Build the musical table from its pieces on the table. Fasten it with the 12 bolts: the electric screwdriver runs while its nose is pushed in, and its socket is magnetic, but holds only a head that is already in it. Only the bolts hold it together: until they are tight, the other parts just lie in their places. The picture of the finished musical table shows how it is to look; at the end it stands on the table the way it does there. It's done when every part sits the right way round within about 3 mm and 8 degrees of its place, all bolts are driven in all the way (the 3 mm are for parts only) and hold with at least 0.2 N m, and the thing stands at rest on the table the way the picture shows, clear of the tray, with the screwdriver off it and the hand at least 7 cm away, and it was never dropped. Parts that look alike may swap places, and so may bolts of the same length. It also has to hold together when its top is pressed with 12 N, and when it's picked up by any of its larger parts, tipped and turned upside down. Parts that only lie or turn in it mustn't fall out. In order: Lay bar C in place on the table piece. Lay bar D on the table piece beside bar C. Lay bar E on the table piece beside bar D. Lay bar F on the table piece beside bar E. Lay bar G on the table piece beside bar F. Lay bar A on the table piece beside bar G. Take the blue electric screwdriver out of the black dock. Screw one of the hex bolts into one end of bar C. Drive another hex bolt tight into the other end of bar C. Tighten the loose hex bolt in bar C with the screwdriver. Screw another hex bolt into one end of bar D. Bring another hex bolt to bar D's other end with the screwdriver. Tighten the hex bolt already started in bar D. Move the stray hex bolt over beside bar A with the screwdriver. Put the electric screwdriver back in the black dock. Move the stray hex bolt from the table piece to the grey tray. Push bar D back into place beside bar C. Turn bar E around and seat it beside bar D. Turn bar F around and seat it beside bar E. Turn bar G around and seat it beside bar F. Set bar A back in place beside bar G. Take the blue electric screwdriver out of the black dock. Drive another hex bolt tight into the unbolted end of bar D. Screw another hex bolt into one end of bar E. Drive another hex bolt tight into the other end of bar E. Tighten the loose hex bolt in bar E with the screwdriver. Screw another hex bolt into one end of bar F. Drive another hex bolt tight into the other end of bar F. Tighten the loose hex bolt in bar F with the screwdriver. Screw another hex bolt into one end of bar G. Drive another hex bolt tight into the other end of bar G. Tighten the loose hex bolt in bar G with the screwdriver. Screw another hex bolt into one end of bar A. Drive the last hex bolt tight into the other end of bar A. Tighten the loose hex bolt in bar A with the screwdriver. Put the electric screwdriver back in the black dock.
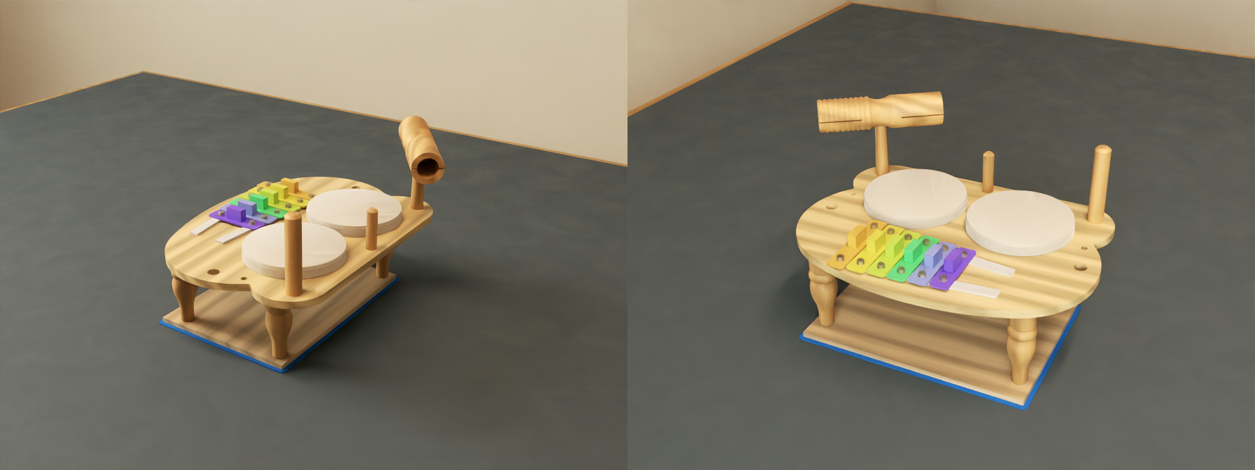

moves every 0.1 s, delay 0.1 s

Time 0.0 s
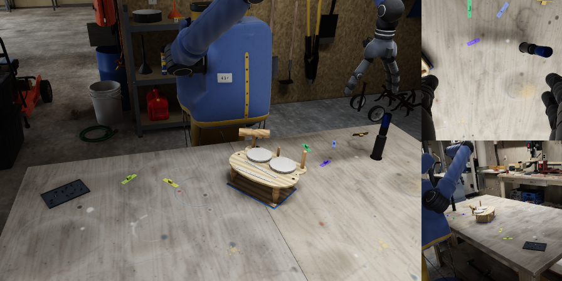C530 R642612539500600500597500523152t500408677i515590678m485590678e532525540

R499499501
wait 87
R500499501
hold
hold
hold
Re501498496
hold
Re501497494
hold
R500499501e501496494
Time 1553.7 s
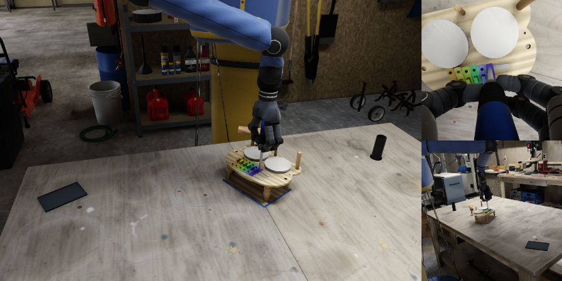C530 R543652503497600493544495410010t500481657i515514659m485513659e449525528

hold
hold
R501503501500501500500
hold
hold
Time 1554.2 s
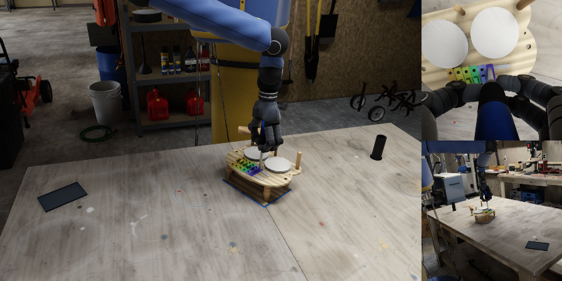C530 R543652503497600493544495410011t500481657i515514659m485513659e449526528

hold
hold
hold
R501503501
hold
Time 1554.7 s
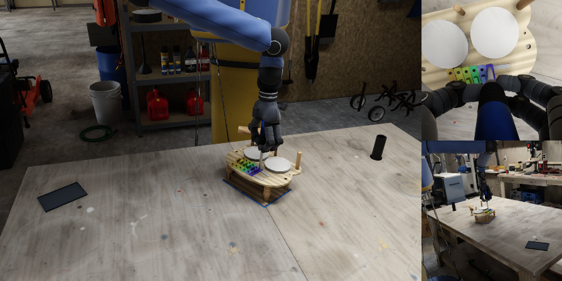C530 R543653503497600493544495410011t500481657i515514659m485513659e449526528

hold
R501503501
hold
hold
hold
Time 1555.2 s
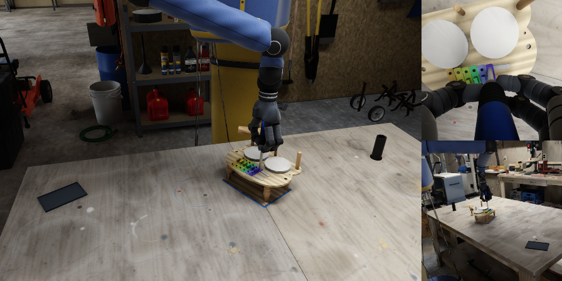C530 R543653503497600493544495410011t500481657i515514659m485513659e449526528

Rm500490495
Re484569515
R501502502
R498503503e491535508
R499500504e499499500
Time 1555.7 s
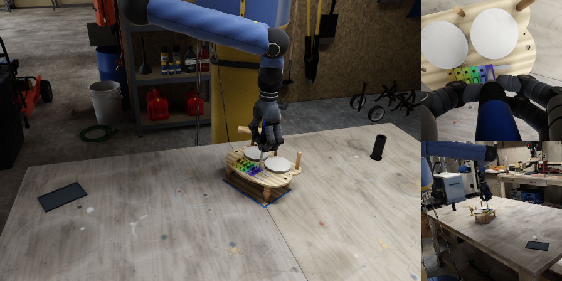C530 R543652503497600494544495410011t500481657i515514659m485513659e445541531

R501498504m500489495e502487497
R501499504e503488497
R501498503e504488497
R501497501e504487497
R501496501e504487497
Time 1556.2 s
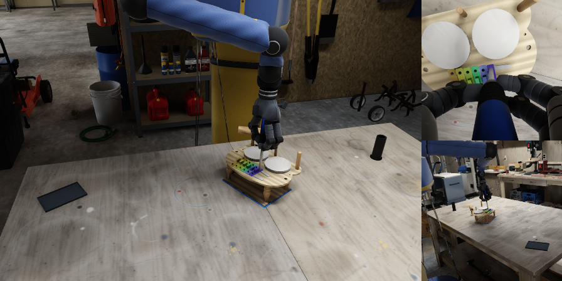C530 R543651504497600493544495410011t500481657i515515659m485513659e446533530

R501494502e503486497
R501493502e503485498
hold
Re501495499
hold
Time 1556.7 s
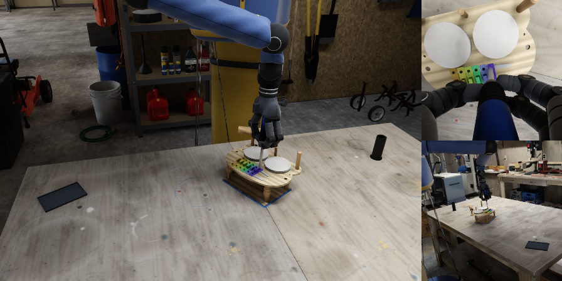C530 R543650504497600493544495410011t500481657i515515659m485513659e447527529

hold
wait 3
R501498501m500490495
hold
hold
hold
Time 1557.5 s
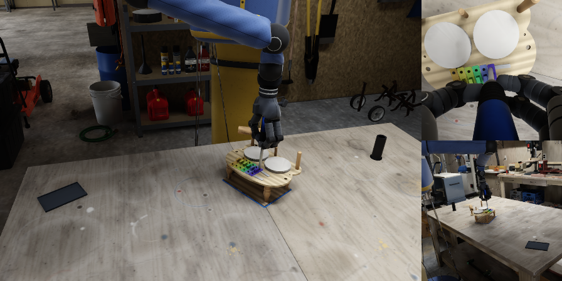C530 R543650504497600493544495410011t500481657i515515659m485513659e447527529

hold
Ri500486492
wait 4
R501497501
R500493500e499492500
R498489498501500499500e498484499
R493488493502500498500e493478499
R488490490502500498500
R483494485502500497500
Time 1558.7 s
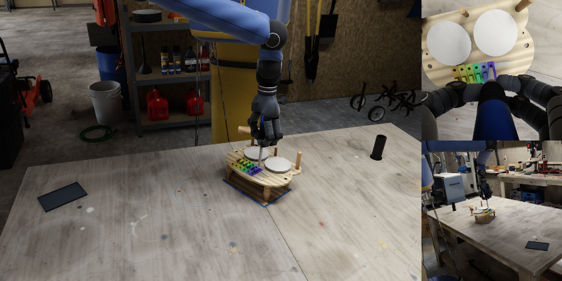C530 R542647502498600495544496410011t500481657i515515659m485513659e446521528

R482500482503500497500e480502504
R488505488502500498500
R496507496
R502506501
R503504502m500490496
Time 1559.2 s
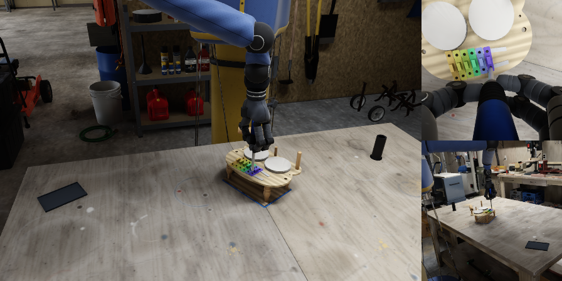C530 R535648496502600498544497410011t500481657i515515659m485513659e439521530

hold
hold
hold
hold
hold
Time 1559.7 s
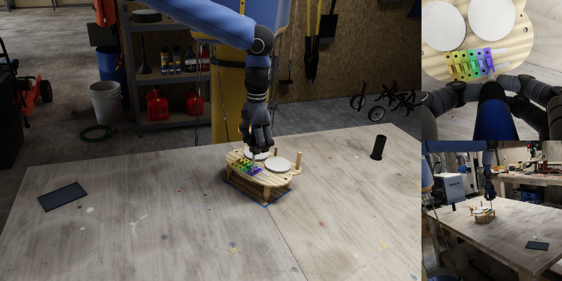C530 R535650496502600498544497410011t500481657i515515659m485513659e439522530

hold
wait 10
R501500501
R501502500t500515490
R501503500
R501503501
